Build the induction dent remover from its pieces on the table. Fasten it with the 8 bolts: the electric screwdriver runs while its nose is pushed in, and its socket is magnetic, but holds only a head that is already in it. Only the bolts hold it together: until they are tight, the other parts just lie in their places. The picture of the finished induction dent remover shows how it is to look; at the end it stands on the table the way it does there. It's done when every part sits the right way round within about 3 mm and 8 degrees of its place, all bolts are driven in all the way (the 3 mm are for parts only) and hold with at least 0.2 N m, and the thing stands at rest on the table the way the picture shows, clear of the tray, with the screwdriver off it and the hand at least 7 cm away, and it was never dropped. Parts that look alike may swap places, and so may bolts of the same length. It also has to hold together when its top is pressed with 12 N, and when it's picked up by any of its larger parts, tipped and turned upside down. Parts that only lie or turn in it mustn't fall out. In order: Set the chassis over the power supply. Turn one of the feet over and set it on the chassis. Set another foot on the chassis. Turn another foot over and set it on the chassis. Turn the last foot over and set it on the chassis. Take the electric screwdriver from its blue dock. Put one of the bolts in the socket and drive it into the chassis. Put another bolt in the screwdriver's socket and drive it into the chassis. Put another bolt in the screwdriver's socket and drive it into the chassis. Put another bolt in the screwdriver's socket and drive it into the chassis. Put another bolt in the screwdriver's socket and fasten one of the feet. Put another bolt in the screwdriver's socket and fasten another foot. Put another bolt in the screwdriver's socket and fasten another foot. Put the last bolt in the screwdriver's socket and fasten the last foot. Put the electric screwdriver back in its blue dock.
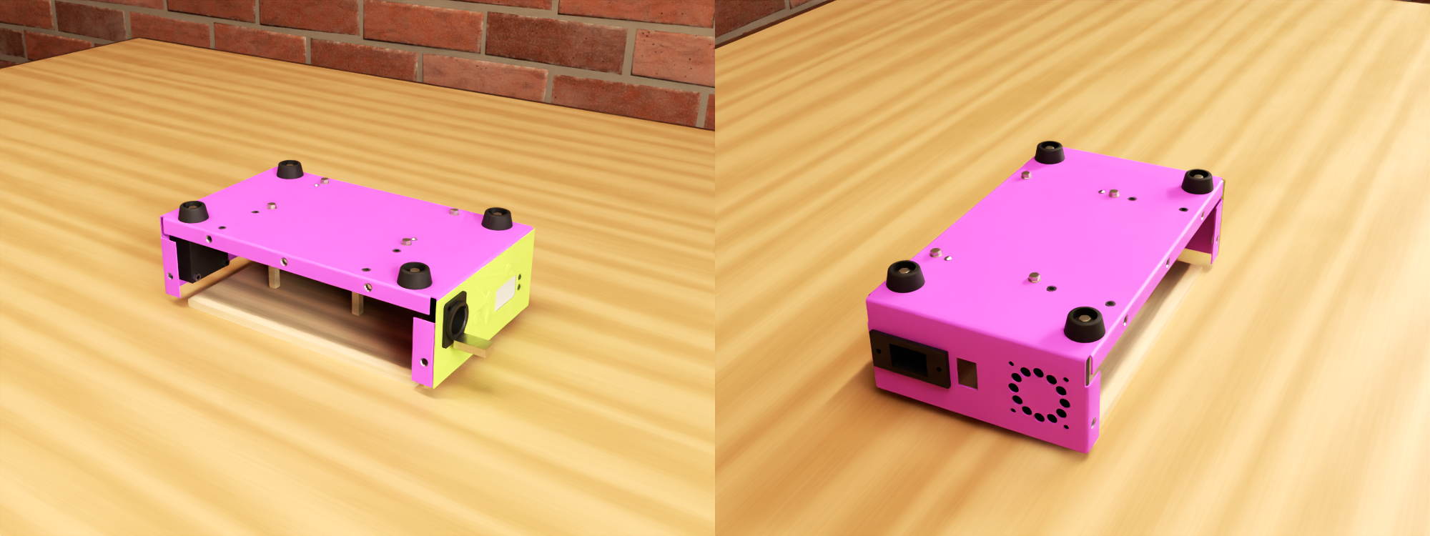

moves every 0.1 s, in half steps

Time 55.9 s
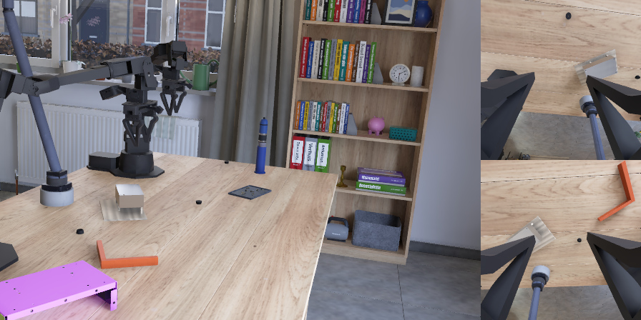C513 R437572607498600499477498403066 L449563687499600502476501403066

R500482500503500495500 L499486502496500499500
hold
hold
L500486502
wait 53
R499482494503500497492 L498490499496502499490
R502480483505504497500 L493500489494506501500
R503480464505508497486 L486510477493512506483
R507484438506514499500 L477520458489520513500
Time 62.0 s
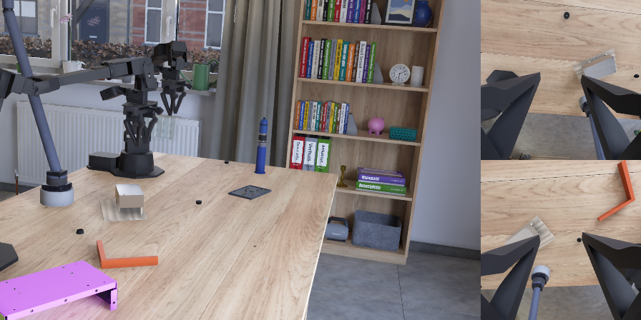C513 R437573606497600499476498403049 L448563686498600500474500403048

R511486413506522499488 L465530441484528520490
R511494388506528500500 L452538423478536528500
R510504368507534502500 L443544411471540532500
R503508355509538502500 L435546403468542537500
R500512350509542504500 L433544405466538535500
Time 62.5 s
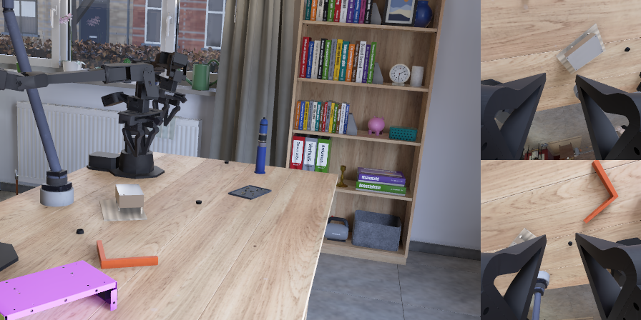C513 R439577586493600501459498409037 L440572672479597490455481413038

R496512351509546504500 L438534417467532533500
R494512353509548504500 L448522431472524528500
R494514353511548503500 L460512448478518520500
R490514354511550503500 L471504466483512515500
R487518355511552503500
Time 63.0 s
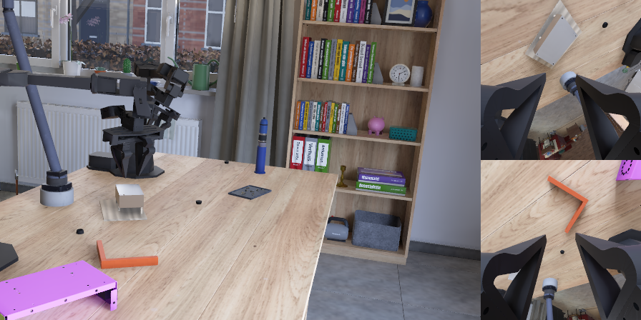C513 R439583557488599510432499427037 L432578659460589479447459426038

R479520357511554503500 L487492489
R469520359513554501500
R459520362513556501500
R450518364512556499500
R442518368512558499500
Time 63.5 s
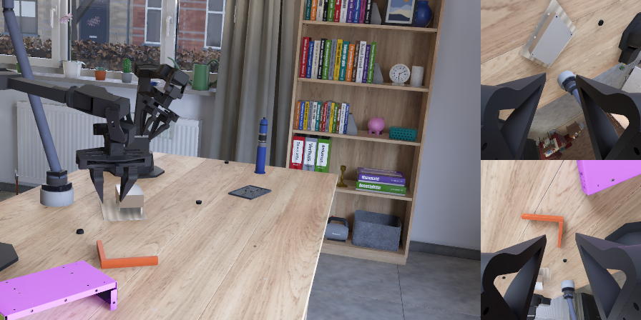C513 R434590528489597522409499458037 L431579658458588478447457427038

R433520372514558499500
R424520377514562497500
R415522383514562497500
R409522391513566495500
R403522399513566495500
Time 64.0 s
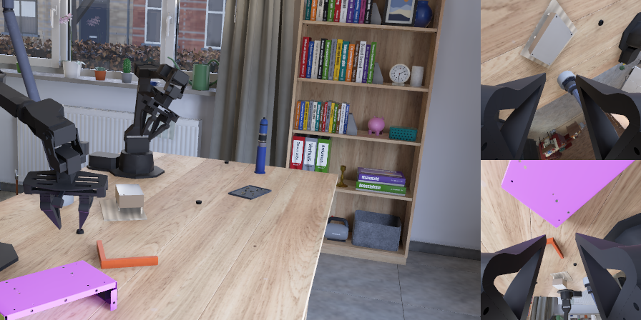C513 R419597504499594534400499499037 L431579658458588478447457427038

R398524404513568495500
R396530404515568494500
R395532402515568492500
R399528400512566491500
R405524402510562491500
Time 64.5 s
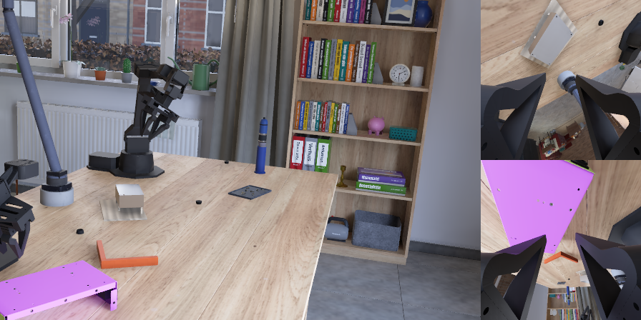C513 R399604484519590540410499544037 L431579658458588478447457427038

R417516416508554492500
R433512430504544493500
R452504446500532494500
R469498460499520494500
R485494473
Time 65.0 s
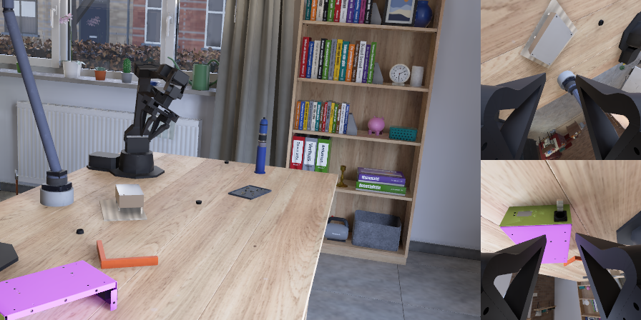C513 R385608472533587538427498568037 L431579658458588478447457427038

R495492481497506497500
hold
hold
hold
hold
hold
hold
hold
hold
hold
L495488497
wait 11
R500490492
hold
hold
hold
hold
hold
hold
hold
hold
hold
R499498494
R498508499498500500500
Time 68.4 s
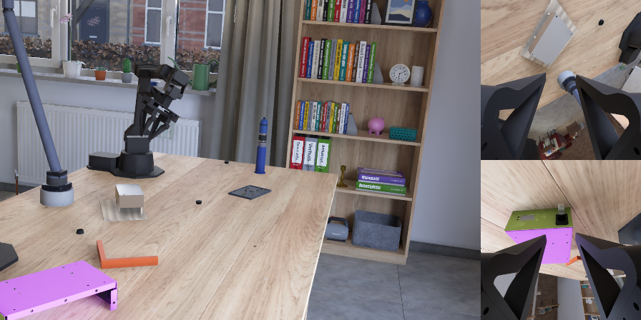C513 R384608471535586537428499570037 L431579658458588478447457427038

R500524500
R505542503500498500500
R508556506
R509564510
R509562512498498500500
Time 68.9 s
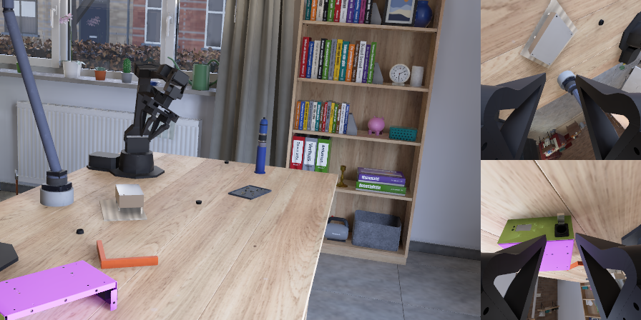C513 R385616472534586537428498570037 L431579658458588478447457427038

R509556512498498500500
R509542510
R510530508
R507516504
hold
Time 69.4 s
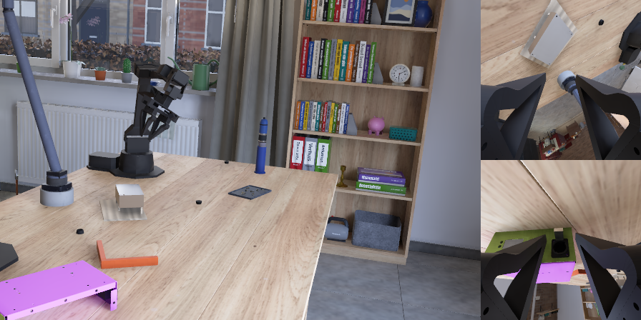C513 R385625474533587537428498570037 L431579658458588478447457427038

hold
R504498501
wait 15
R506498500
R506502500
R509508502
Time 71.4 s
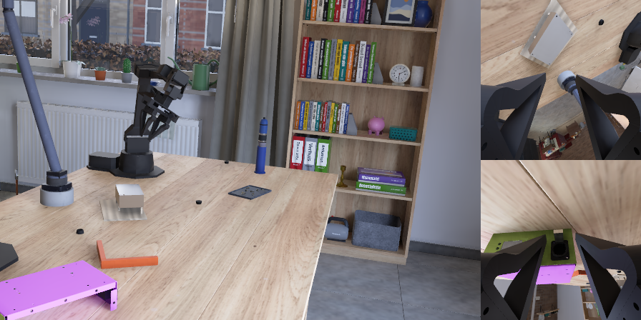C513 R386626474533587537428498570037 L431579658458588478447457427038

R511518503
R514524505499498496500
R514528507
R512524507
R510516506
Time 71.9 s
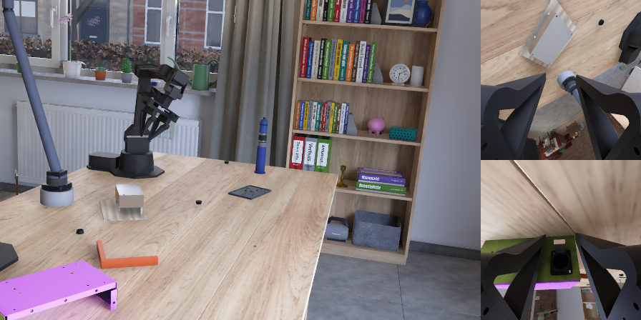C513 R387631475534586537428498569037 L431579658458588478447457427038

R509508504
hold
hold
hold
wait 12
R505498503500498498463
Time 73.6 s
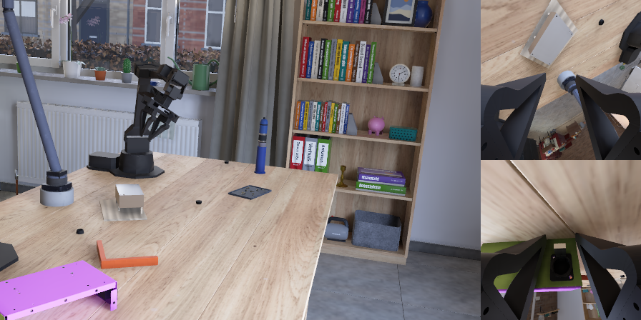C513 R387632475534586537428499570037 L431579658458588478447457427038

hold
hold
hold
R506496500
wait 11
R504492499
R502480491495500497500
R501468487495502497500
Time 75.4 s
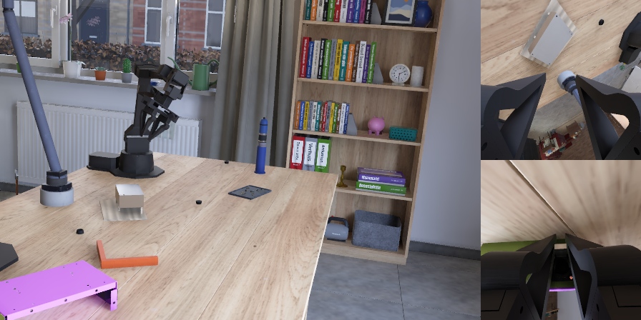C513 R387632475534586537428499570011 L431579658458588478447457427038

R503458487495502495500
R505450486496502493500
R507444486
R509446485496504491500
R509450485
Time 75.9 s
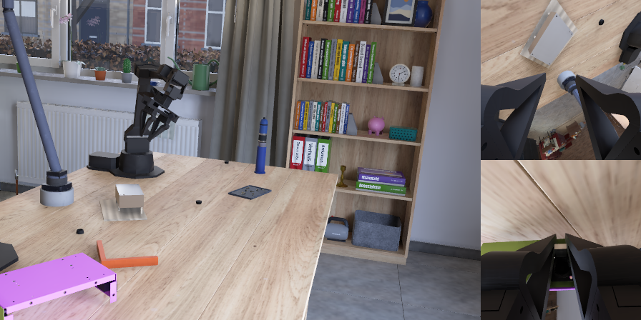C513 R387628476535585539428498569011 L431579658458588478447457427038

R508458484
R506464484
hold
hold
hold
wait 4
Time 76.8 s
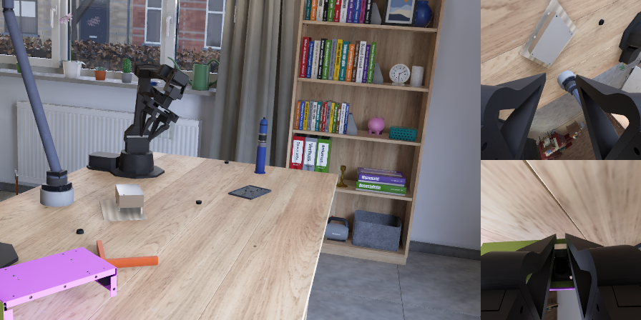C513 R387626475536585539428499569011 L431579658458588478447457427038

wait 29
R507470488495502495500
R506462490493500498500
R508448492
R508432492
R512414491
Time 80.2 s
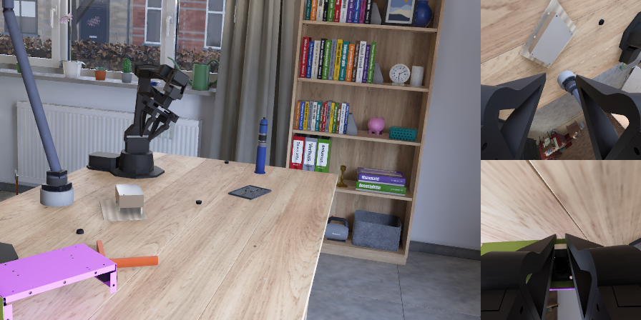C513 R387623476536585539428498570011 L431579658458588479447457427038

R515396492
R515380492491498496500
R513368495
R512362497
R510358500491498496500
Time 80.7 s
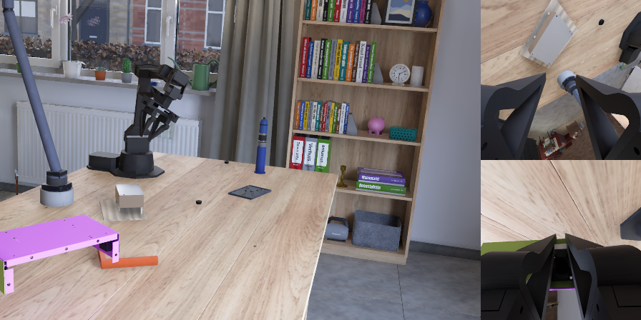C513 R388605476535585539428498569011 L431579658458588479447457427038

R513354503
R516352506
R521350511490498494500
R527352518
R535358526
